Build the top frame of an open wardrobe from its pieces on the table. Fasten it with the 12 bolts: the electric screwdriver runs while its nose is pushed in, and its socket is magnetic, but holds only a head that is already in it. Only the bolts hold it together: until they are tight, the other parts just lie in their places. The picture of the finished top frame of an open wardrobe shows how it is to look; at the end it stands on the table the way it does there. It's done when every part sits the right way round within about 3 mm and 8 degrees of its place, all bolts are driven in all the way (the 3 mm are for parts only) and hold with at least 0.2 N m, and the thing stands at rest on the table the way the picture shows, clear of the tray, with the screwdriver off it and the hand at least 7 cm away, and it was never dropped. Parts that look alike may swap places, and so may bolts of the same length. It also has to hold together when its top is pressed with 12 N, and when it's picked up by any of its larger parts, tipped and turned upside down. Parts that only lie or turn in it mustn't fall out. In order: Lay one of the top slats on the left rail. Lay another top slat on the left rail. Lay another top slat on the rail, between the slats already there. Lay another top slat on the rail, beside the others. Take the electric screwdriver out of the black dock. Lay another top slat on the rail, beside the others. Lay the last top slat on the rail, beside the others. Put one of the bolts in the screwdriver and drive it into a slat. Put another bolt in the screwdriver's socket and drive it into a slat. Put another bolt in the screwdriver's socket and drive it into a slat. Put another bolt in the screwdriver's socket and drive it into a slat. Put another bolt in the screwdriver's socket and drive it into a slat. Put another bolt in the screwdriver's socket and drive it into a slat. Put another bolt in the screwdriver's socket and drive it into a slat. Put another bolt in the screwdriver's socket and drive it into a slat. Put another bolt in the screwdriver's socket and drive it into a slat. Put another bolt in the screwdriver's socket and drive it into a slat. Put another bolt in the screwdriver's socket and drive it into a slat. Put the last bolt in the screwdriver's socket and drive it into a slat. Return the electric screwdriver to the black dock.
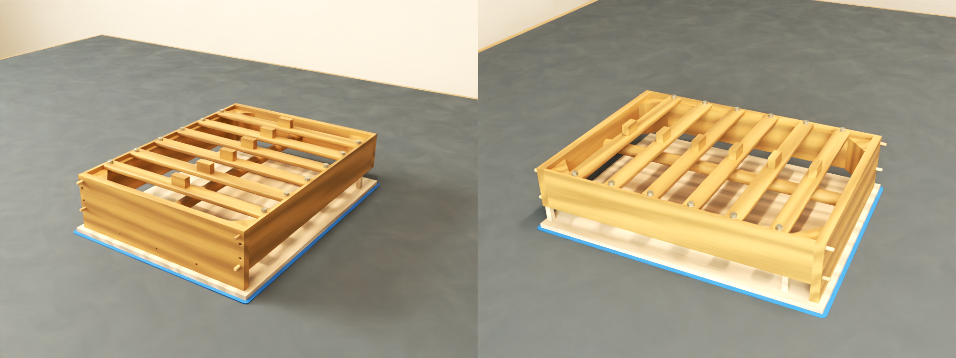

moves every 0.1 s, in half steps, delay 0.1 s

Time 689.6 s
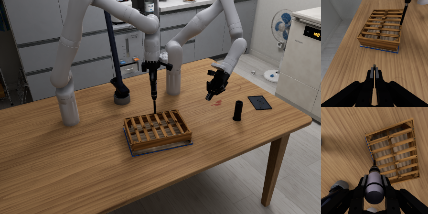C533 R488677574502600500497500400031e415568581 L560700582447570452445515582002e590589676

hold
hold
hold
hold
hold
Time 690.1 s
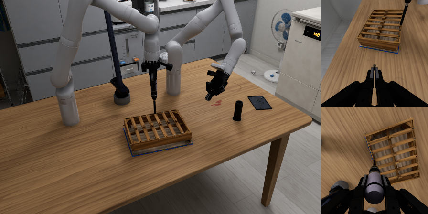C533 R488677574502600500497500400031e415568581 L560700582447570452445515582002e590589676

hold
hold
hold
hold
hold
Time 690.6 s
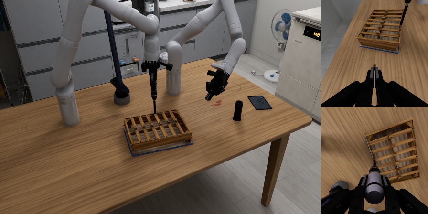C533 R488677574502600500497500400031e415568581 L560700582447570452445515582002e590589676

hold
hold
hold
hold
hold
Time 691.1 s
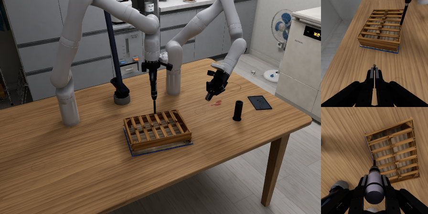C533 R488677574502600500497500400031e415568581 L560700582447570452445515582002e590589676

hold
hold
hold
hold
hold
